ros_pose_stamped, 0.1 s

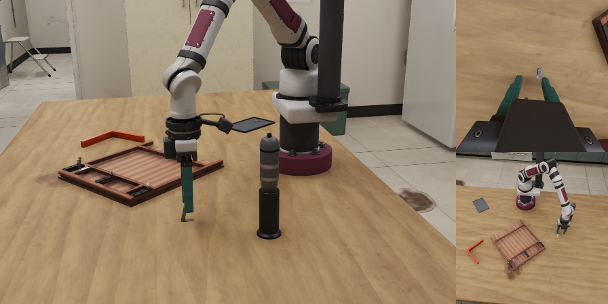R 309 293 810, 0 0 -100, 1 -100 0, 38. Camera 360 1285 1254, -13 -94 -33, -99 14 -2
pose: {position: {x: 0.3089, y: 0.2932, z: 0.8102}, orientation: {x: -1.000, y: -0.006, z: 0.000, w: 0.001}}
gripper: {position: 0.0385}

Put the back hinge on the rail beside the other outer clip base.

pose: {position: {x: 0.3168, y: 0.2829, z: 0.8122}, orientation: {x: -1.000, y: -0.006, z: 0.000, w: -0.001}}
gripper: {position: 0.0257}
